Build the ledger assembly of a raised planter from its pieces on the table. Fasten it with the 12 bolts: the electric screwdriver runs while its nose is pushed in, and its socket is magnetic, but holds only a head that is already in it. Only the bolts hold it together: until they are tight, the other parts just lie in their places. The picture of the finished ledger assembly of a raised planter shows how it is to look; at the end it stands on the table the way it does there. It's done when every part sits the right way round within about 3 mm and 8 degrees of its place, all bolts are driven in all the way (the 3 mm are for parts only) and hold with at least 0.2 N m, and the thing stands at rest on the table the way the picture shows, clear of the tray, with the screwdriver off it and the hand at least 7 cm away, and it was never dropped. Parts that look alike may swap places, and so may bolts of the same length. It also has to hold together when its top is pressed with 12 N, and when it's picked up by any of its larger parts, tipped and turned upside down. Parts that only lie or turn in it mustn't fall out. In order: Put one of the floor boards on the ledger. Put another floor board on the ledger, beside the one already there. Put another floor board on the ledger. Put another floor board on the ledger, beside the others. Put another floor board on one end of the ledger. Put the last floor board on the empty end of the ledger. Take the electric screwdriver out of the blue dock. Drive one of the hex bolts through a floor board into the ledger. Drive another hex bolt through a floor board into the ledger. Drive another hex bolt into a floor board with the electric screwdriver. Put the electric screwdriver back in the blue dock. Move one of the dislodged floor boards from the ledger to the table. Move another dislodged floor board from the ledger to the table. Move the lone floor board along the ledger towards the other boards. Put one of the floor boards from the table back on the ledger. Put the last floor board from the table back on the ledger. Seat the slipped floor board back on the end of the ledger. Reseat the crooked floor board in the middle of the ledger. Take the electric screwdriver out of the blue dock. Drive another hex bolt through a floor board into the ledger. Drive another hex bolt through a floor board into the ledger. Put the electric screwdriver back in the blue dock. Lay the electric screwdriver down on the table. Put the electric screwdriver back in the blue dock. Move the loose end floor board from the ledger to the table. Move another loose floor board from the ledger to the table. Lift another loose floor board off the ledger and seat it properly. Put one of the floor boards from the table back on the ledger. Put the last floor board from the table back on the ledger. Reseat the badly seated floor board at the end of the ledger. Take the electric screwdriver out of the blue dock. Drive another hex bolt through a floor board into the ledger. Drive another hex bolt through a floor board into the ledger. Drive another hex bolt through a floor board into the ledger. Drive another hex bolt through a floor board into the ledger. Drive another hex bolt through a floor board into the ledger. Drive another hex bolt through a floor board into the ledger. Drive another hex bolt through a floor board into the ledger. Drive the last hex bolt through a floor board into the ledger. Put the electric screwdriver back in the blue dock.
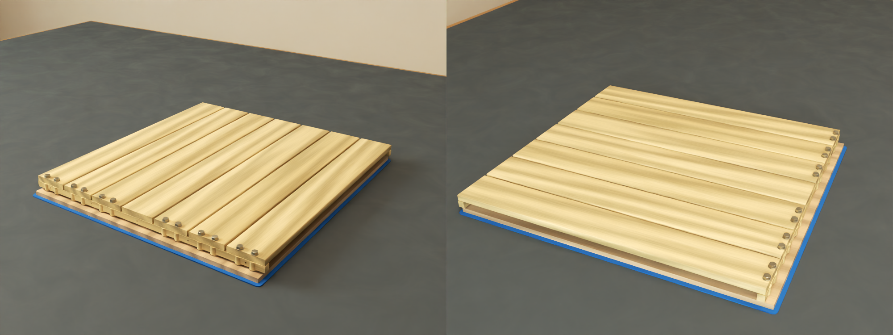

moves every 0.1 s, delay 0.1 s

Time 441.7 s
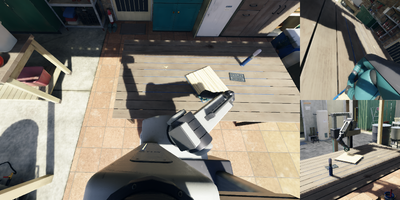C568 R619715339503600505418500557000t517544602i520550601m507533570r492529563l484531556e623654312

R500500501
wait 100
B500497500
B499491500
B499484500
B499478501
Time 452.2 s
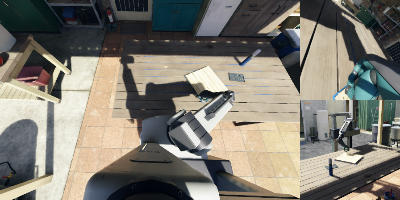C568 R619718337503600505419500559000t517544602i520550601m507533570r492529563l484531556e623658310

B498471501
B498465501
B497459501
B497454501
B497448501
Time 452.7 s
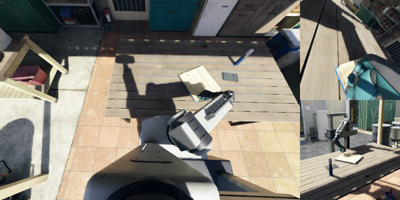C569 R621713334503600505418500558000t517544602i520550601m507533570r492529563l484531556e625653306

B497444501
B496441501
B496438501
B496436502
B496434502
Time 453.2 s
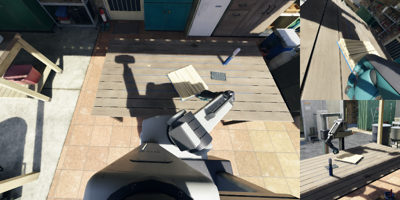C569 R630712335503600505417500556000t517544602i520550601m507533570r492529563l484531556e631651308

B495434501
B495433501
B496434502
B496437502
B496439501
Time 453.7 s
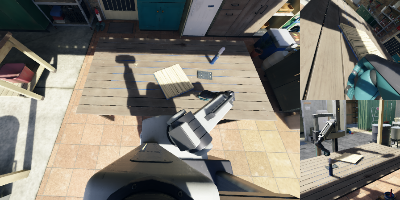C568 R620715336503600505418500558000t517544602i520550601m507533570r492529563l484531556e624654309

B497442501
B497445501
B497450501
B497454501
B497460501
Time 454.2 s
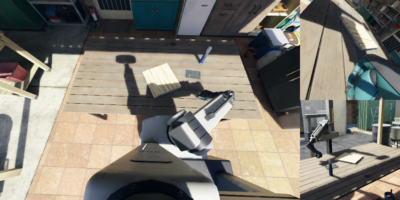C569 R624714335503600505419500558000t517544602i520550601m507533570r492529563l484531556e628654307

B498465501
B498472501
B498478501
B499485500
B500492500
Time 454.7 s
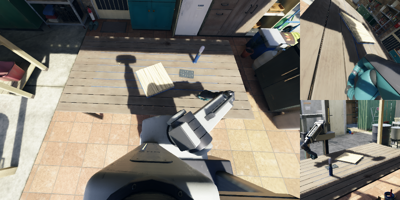C569 R624715337503600505418500557000t517544602i520550601m507533570r492529563l484531556e628654310

hold
hold
hold
hold
hold
hold
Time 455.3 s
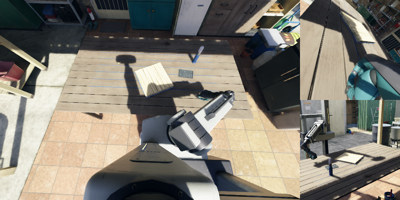C569 R623715337503600505418500557000t517544602i520550601m507533570r492529563l484531556e627654310

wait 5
Rt502504499i500497500m500500501
Rt502497506i498509512m499502513r499499506l500500502
Rt500475518i497530519m498518538r498507534l500501517
Rt497456518i498543516m497549550r495539557l495519542
Rt498454512i502541506m498568538r496566549l489553544
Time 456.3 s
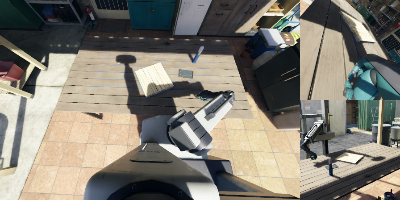C569 R623715337503600505418500557025t517523619i517577620m505549607r490535597l482532576e627654310

Rt499471503i502526499r497564524l489564526
Rt501485499i503512498r500538503l493553502
Ri502505499m500510498r501516498l498525494
Rt500496500m500504499r500508498l500510495
R500498503499501499500t499498500r500507498l500504498
